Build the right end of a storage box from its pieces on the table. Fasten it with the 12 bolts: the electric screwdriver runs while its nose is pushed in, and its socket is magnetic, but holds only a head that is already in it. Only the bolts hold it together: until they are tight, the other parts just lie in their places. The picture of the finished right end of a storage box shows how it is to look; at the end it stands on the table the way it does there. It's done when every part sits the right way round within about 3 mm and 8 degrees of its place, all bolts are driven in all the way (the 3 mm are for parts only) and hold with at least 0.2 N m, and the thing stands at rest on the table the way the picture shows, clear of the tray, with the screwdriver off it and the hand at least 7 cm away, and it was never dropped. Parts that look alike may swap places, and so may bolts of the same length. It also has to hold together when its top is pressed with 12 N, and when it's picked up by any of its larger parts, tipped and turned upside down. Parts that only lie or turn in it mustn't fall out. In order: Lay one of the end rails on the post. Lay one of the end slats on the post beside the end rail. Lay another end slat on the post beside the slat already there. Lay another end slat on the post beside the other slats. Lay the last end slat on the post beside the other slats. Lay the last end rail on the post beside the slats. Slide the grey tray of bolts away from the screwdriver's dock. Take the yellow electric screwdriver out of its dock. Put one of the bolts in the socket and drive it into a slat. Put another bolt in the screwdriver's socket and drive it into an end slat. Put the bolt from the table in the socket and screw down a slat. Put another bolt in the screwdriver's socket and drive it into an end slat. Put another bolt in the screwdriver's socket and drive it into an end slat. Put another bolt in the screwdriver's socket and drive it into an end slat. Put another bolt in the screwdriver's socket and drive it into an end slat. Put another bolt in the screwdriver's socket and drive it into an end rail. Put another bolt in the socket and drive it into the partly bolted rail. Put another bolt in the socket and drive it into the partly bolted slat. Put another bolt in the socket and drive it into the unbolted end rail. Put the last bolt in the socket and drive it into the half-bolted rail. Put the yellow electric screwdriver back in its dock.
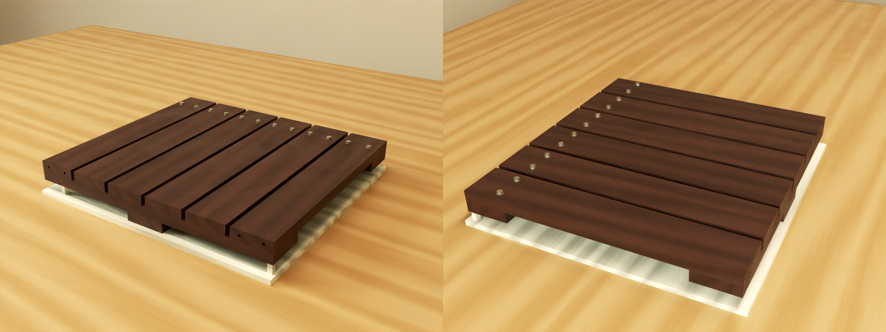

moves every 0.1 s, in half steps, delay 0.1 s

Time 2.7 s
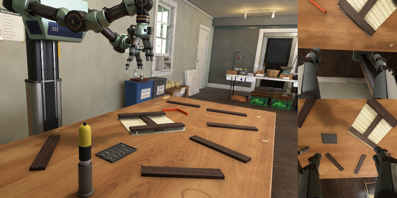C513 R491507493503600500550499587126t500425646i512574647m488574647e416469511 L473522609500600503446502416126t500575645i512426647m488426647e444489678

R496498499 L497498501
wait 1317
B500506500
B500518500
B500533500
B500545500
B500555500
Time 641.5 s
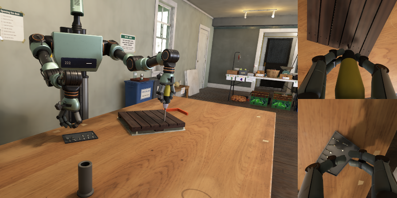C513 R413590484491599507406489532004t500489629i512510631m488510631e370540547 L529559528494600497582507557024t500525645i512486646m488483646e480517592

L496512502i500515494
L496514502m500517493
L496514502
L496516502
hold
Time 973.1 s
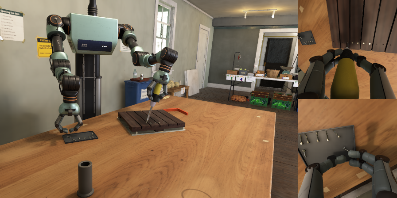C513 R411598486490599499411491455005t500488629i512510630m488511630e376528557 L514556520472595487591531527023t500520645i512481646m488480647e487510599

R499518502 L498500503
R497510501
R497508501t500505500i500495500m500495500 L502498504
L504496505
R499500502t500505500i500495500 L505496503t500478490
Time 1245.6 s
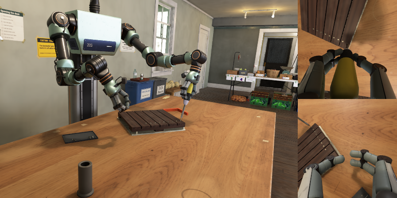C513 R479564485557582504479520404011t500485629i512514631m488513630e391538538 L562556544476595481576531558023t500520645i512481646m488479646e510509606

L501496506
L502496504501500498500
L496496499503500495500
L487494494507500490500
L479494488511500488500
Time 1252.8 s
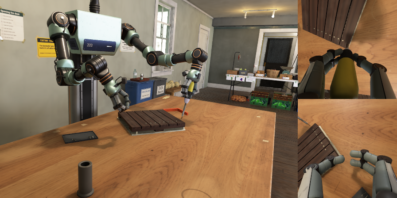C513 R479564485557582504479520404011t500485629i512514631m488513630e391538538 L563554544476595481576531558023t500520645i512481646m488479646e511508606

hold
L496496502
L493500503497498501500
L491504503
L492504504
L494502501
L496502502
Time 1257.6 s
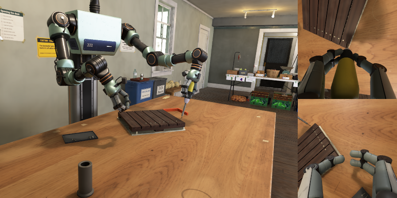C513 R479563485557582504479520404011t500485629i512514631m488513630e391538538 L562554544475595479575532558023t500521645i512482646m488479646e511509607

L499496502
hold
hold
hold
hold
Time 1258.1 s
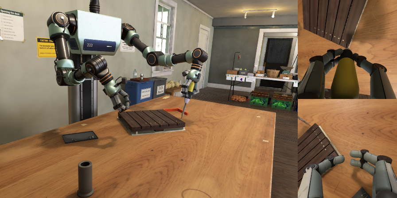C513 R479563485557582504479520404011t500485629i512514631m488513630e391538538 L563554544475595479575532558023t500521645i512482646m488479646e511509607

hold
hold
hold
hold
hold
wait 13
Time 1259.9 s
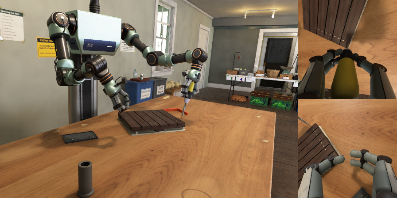C513 R479564485557582504479520404011t500485629i512514631m488513630e391538538 L563554544475595479575532558023t500521645i512482646m488479646e511509607

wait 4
Li500513496
hold
hold
Lm500519492
hold
hold
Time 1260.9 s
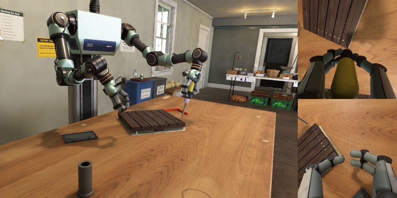C513 R479564485557582504479520404011t500485629i512514631m488513630e391538538 L563554544475595479575532558023t500521645i512482646m488479646e511509607

Li500513495
hold
hold
hold
hold
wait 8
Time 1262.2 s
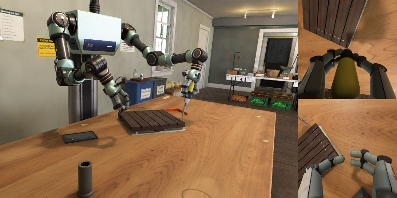C513 R479564485557582504479520404011t500485629i512514631m488513630e391538538 L563554544475595479575532558023t500521645i512482646m488479646e511509607

hold
L495498504
L491502503499502497500
L491504503501504496500
L492504502
L494502501
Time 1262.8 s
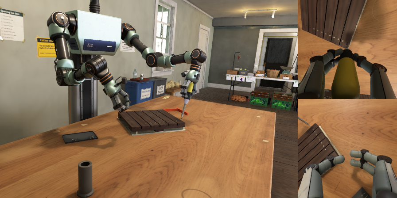C513 R479563485557582504479520404011t500485629i512514631m488513630e391538538 L561555544477595480577531556023t500521645i512482646m488479646e510511607

L497500501
L499498502
hold
L499496504
L500496507
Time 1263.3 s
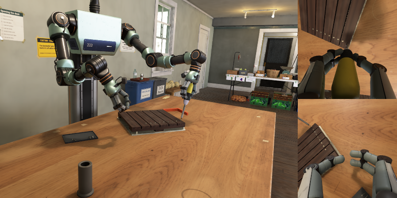C513 R479564485557582504479520404011t500485629i512514631m488513630e391538538 L562556544477595480577531557023t500521645i512482646m488479646e510511607

L501496506
L501498506501500498500
L496496499503500495500
L487494494506500492500
L480494487509500489500m500518493
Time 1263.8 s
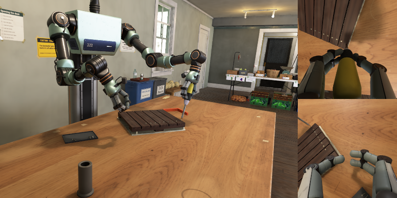C513 R479563485557582504479520404011t500485629i512514631m488513630e391538538 L561556544480596482577527557023t500521645i512482646m488480646e509511606

L477494484511500488500
L474496485512500486500
L474496485510500485500
L476498486509500487500
L479500488511500488500
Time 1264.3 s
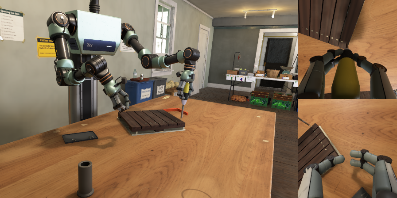C513 R479563485557582504479520404011t500485629i512514631m488513630e391538538 L556555540491599491580513559023t500521645i512482646m488480646e503513602

L483502489508500491500
L488502492506500494500
hold
hold
hold
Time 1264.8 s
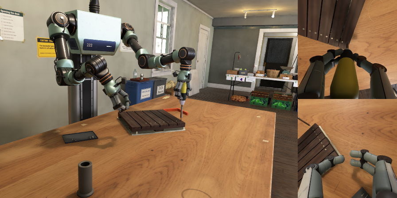C513 R479563485557582504479520404011t500485629i512514631m488513630e391538538 L553554538497600496580504560023t500521645i512482646m488479646e498514598

hold
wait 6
L498498503
L498494503
L501492503
L504488505496500502500t500479491
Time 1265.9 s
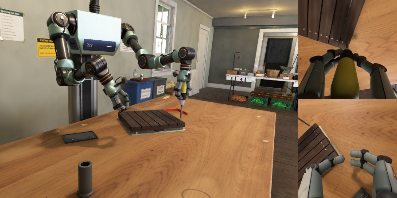C513 R479564485557582504479520404011t500485629i512514631m488513630e391538537 L553554538497600496580505560023t500521645i512482646m488479646e498514598

L511488509493500507500
L516490516489500512500
L522492517487500516500
L524496518486500517500
L524496518486500517500
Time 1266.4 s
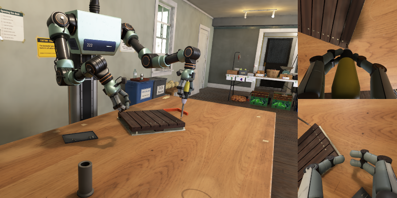C513 R479563485557582504479520404011t500485629i512514631m488513630e391538538 L558553541485598487579519558023t500521645i512482646m488479646e505512603

L522494517487500516500
L514494514491500511500i500512496
L508496510493500507500
L501496506
hold
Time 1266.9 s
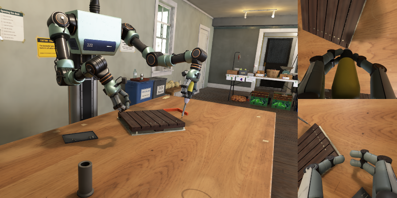C513 R479563485557582504479520404011t500485629i512514631m488513630e391538538 L562554544476595480576531556023t500521645i512482646m488479646e510509606

hold
hold
hold
hold
hold
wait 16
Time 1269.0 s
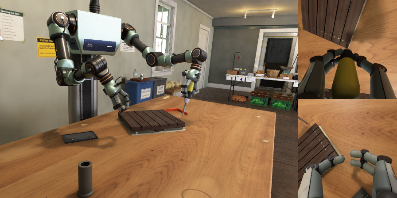C513 R479564485557582504479520404011t500485629i512514631m488513630e391538538 L562554544476595480576531556023t500521645i512482646m488479646e510509607

hold
hold
hold
hold
hold
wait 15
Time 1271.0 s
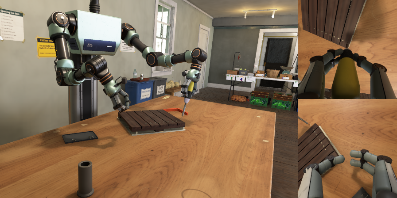C513 R479564485557582504479520404011t500485629i512514631m488513630e391538538 L562554544476595480576531556023t500521645i512482646m488479646e510509607

L496498502
L493504503503504499500
L491508503
L492506502
L494504501
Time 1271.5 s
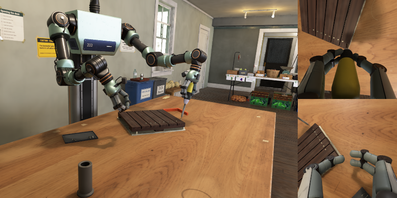C513 R479564485557582504479520404011t500485629i512514631m488513630e391538538 L561556544476595482578530556023t500521645i512482646m488479646e510510606

L496500502m500517494
hold
L498498503
L499498504
L501498506
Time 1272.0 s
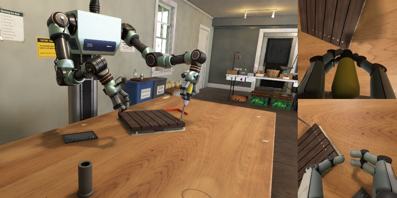C513 R479564485557582504479520404011t500485629i512514631m488513630e391538538 L561556544476595481578530556023t500521645i512482646m488479646e510510607

L503498507501500498500
hold
L496494499503500495500
L488492492507500490500t500478491
L482494488511502488500
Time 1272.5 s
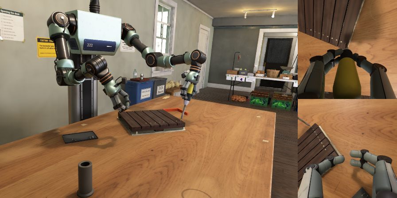C513 R479563485557582504479520404011t500485629i512514631m488513630e391538538 L562556544478596483578527556023t500521645i512482646m488479646e510510606

L476494486512500486500
L476494486512500486500
L476496486512500486500
L478494486509500487500
L479494488508500488500
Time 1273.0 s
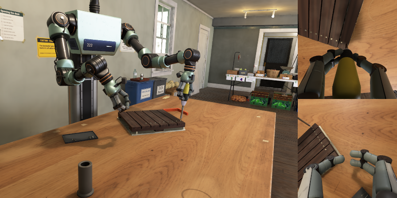C513 R479564485557582504479520404011t500485629i512514631m488513630e391538538 L556556539491599494581511558023t500520645i512482646m488479646e501513600

L484494492507500490500
L489494495506500492500m500518493
Li500513495
L496496502
hold
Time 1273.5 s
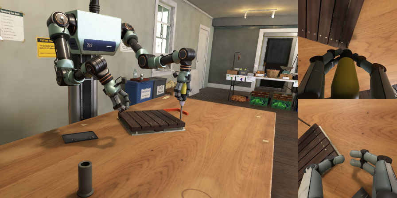C513 R479564485557582504479520404011t500485629i512514631m488513630e391538538 L553555538497600498581504558023t500520645i512481646m488479646e498514598

hold
hold
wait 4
L499496502502500501500t500484493i500509497m500514495
L497496501504500501500t500487495i500506498m500511496
L497498501504500501500t500490497i500505499m500509497
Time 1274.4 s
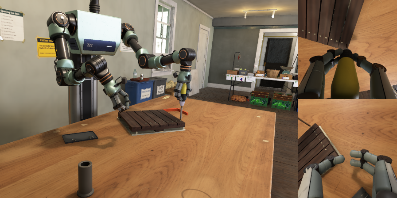C513 R479563485557582504479520404011t500485629i512514631m488513630e391538538 L553556538496600499581504558023t500520645i512481646m488478646e498513597

Lt500492497i500503499m500508497
L498500503t500493498i500503499m500508498
Lt500494498i500502499m500507498
Lt500495498m500506498
L499498502
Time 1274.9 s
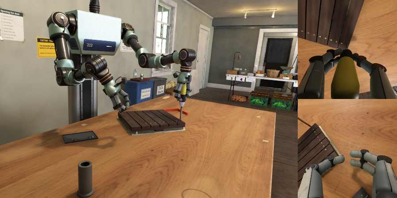C513 R479564485557582504479520404011t500485629i512514631m488513630e391538538 L553556538496600500581503558025t500521645i512480647m488478646e498512597

Lt500496499i500502500m500506499
L499498502i500501500m500505499
L498500503t500498499m500503499
L498500503t500499500i500500499m500500499
L496500502t500500499
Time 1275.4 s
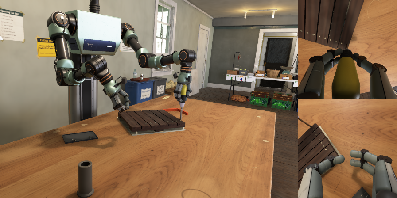C513 R479563485557582504479520404011t500485629i512514631m488513630e391538538 L553557538496600500581503558027t500522646i512480646m488477646e498512597

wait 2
Lt500499500
Lt500500501i500499501m500499501
Lt500497499i500502500m500501500
Lm500502500
Lt500496499i500503499m500504499
hold
Lt500498500m500503500
Lt500496499i500503499
L499504502t500489497i500508498m500508498
L499508502t500482493i500514496m500514496
L498510503t500479491i500516494m500517494
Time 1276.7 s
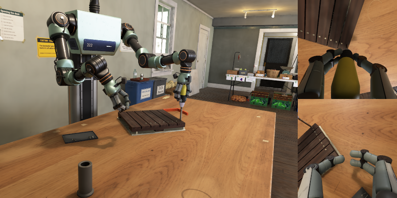C513 R479563485557582504479520404011t500485629i512514631m488513630e391538538 L553558538496600500581503558025t500521645i512480646m488477646e498512597

L498512503t500479491i500517494m500517494
L501512503m500517494
L501512503
L498512503
L498514503
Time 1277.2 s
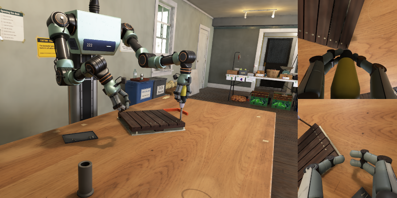C513 R479563485557582504479520404011t500485629i512514631m488513630e391538537 L553559537496600500581503558023t500520645i512481646m488478646e498512597

hold
L498516503
hold
L498516503
hold
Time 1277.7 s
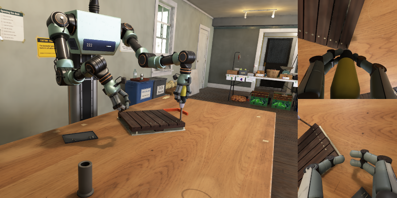C513 R479563485557582504479520404011t500485629i512514631m488513630e391538537 L553559537496600500581503558023t500520645i512482646m488478646e498512597

L499518504
hold
hold
hold
hold
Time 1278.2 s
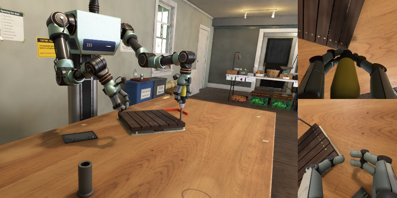C513 R479563485557582504479520404011t500485629i512514631m488513630e391538537 L553559537496600500581503558023t500520645i512482646m488478646e498512597

hold
L498518503
hold
hold
Li500516495
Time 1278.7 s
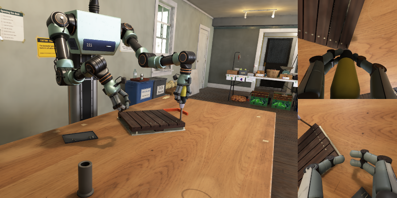C513 R479563485557582504479520404011t500485629i512514631m488513630e391538537 L553559537496600500581503558023t500520645i512482646m488478646e498512597

hold
hold
hold
L498518503
hold
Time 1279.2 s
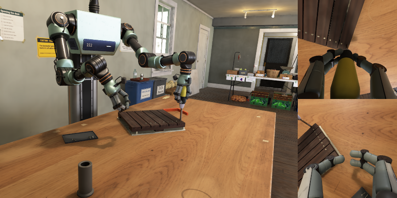C513 R479563485557582504479520404011t500485629i512514631m488513630e391538537 L553560537496600500581503558023t500520645i512482646m488478646e498512597

hold
hold
hold
L498518506
hold
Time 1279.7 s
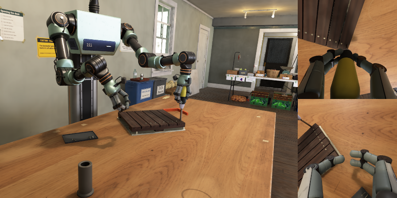C513 R479563485557582504479520404011t500485629i512514631m488513630e391538537 L553560537496600500581503558023t500520645i512482646m488478646e498512597

hold
L498518503
hold
hold
hold
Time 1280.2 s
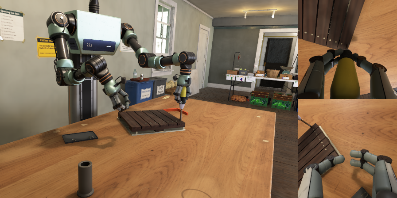C513 R479563485557582504479520404011t500485629i512514631m488513630e391538537 L553560537496600500581503558023t500520645i512482646m488478646e498512597

hold
L498518503
hold
hold
hold
